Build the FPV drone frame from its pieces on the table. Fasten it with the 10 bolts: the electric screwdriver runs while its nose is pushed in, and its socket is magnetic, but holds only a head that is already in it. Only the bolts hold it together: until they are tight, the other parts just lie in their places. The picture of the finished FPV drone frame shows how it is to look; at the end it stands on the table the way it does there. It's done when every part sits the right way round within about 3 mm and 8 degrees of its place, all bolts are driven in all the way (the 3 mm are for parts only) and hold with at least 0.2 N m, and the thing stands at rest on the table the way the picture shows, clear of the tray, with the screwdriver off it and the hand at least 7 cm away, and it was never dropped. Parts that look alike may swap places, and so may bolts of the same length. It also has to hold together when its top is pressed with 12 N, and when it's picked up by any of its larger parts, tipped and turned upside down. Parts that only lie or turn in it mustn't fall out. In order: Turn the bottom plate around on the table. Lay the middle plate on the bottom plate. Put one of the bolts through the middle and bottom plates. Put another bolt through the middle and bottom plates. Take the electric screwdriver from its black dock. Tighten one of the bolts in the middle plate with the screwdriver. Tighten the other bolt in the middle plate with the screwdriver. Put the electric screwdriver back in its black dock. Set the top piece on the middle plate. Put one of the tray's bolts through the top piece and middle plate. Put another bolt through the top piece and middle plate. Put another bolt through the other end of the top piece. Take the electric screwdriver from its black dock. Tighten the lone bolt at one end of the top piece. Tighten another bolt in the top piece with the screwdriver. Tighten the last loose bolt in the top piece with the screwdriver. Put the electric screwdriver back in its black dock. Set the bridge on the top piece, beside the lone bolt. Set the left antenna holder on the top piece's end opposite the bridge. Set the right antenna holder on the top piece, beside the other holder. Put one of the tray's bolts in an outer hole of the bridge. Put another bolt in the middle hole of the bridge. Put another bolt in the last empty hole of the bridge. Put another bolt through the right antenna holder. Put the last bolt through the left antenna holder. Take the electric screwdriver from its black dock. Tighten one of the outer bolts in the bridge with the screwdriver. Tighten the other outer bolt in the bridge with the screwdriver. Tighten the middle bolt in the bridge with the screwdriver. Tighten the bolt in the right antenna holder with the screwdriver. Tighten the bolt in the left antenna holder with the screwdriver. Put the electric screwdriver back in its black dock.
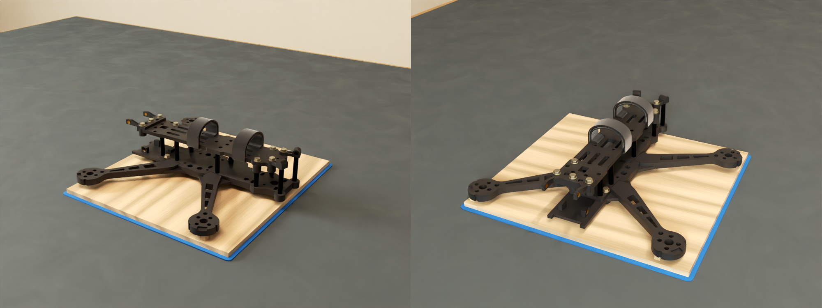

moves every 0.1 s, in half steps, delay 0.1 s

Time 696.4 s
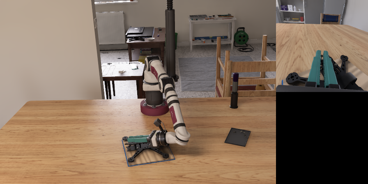C523 R476691565408519533534502594006

hold
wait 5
R500502500
hold
R500500500
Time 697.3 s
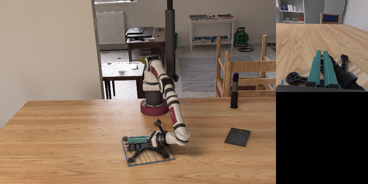C523 R476691565408519533534502594006

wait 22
R502504501
R501506503500498500500
hold
R500504500
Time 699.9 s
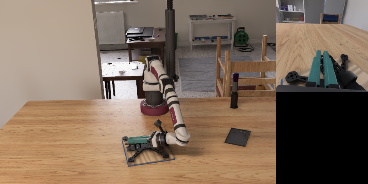C523 R476692565407519533533502594006

hold
R500504500
hold
hold
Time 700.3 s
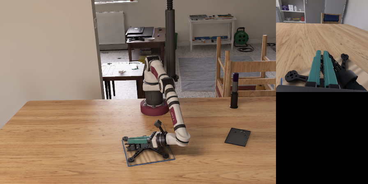C523 R476693565407519532533502594006

hold
hold
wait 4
R500502500
R500504500
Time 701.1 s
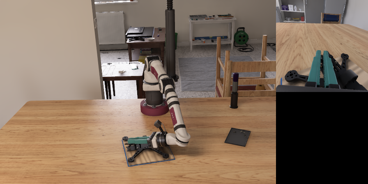C523 R476693565407519533533502594006

R500504500
R500504500500500500514
R500502500500500500504
R500498500
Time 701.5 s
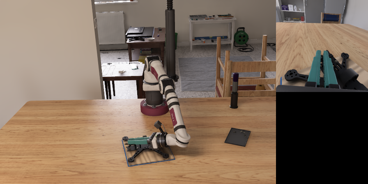C523 R476694565407519533534502594017

R500494500
R503488499
R506480499
R507476497
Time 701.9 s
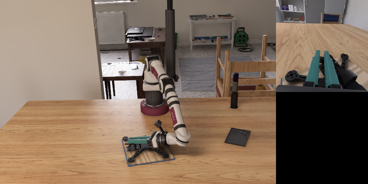C523 R477692565407519533534502594010

R507478497
R504486498
R503494499
hold
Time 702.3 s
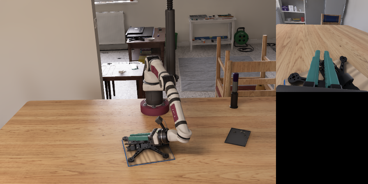C523 R478688565407519533533502594010

hold
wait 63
R500498500
R506496499498498499500
R515492496499496494500
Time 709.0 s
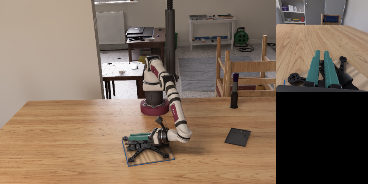C523 R478688565407519532533502594010

R536492490501492491500
R555494486502488487500
R576498481502482479500
R591500480501480474500
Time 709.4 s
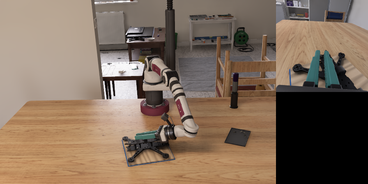C523 R489686562407528524524499597010

R599504482500480471500
R601508486500478468500
R603512490501478467500
R604512496501480467500
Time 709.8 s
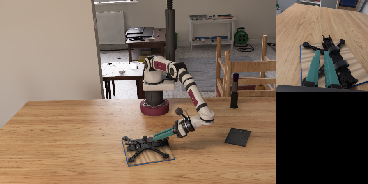C523 R511688558413548509508495600010

R605510501501482467500
R608508505499482466500
R607506510501484467500
R606506514501484467500
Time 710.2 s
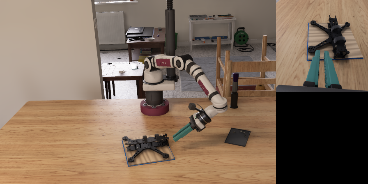C523 R531689559424565499495495600010

R605508520501486467500
R601510525502486465500
R601508530504488466500
R600506534504488466500
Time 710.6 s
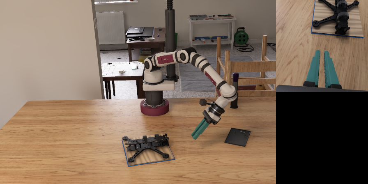C523 R552691563441581492483497598010

R600508538505490467500
R597510542505490467500
R594508547505492467500
R592508553507494468500
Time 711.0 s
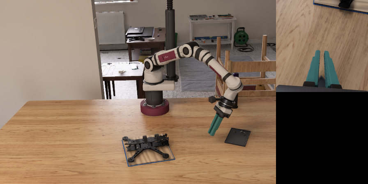C523 R573693572461592491474499597010

R590508556507496468500
R588506559507496471500
R584506564509496472500
R581508567509498472500
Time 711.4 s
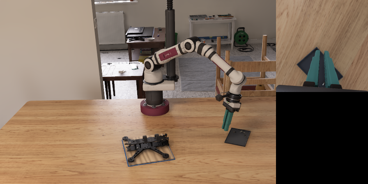C523 R594694586483598494470501596010

R569514561510498475500
R557520555509500480500
R540524541506500485500
R525526527504500491500
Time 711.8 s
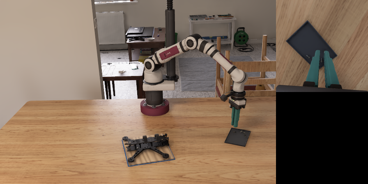C523 R607698597498600499470500595010

R513524513
R504518505
R500510500501500498500
R500504500
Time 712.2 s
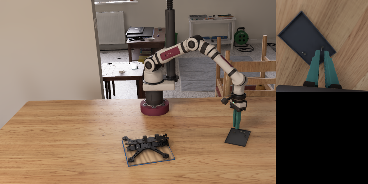C523 R608702599499600500470500595010

hold
hold
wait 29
R497506498
R492512497
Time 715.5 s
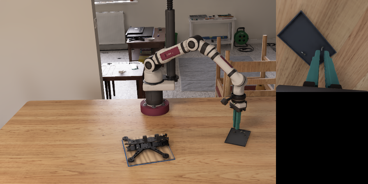C523 R608702599500600500470500595010

R491518496
R489522498
R492520497
R496516499
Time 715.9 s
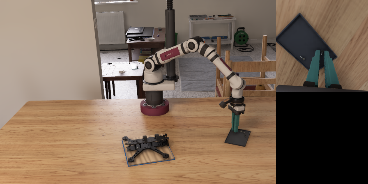C523 R606706598500600500470500595010

R497510498
R496506499498500499500
R497504501
R498504499500500500490
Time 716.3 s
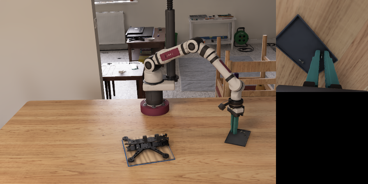C523 R606708598500600500470500595010

hold
hold
hold
hold
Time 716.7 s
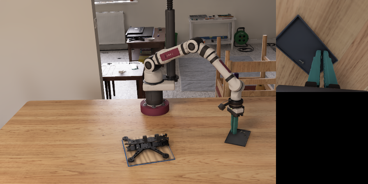C523 R605708598500600500470500595006

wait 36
R500498500
R499488502
R498472499500502500500
R495458497502504501500
R486450485506514499500
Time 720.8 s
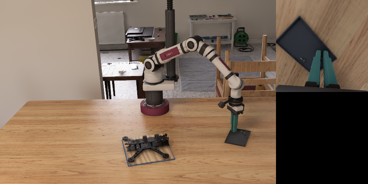C523 R605704598500600500471500596006

R472450474508528498500
R456458461512546496500
R441472448518560495500
R429484440521570495500
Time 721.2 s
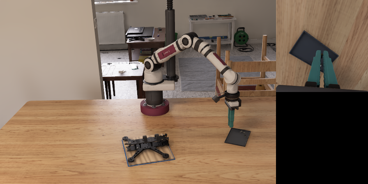C523 R596694589505600508502492600006

R421490439522576493500
R417492441524578492500
R416492446526578494500
R414492449527576492500
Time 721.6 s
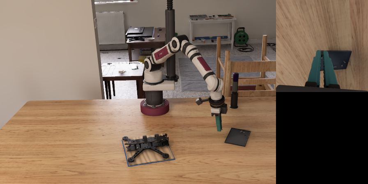C523 R579692577519596520554473580006

R412492452527576489500
R411492457528576490500
R408492462531574490500
R407494466531572487500
